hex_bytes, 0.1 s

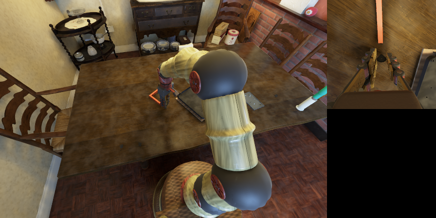R 15 708 539, 1 100 0, 68 -1 73, 23. Base. Camera 1524, 0 82 57, 100 0 0

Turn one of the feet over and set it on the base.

8287F5806800800800DE9800800800
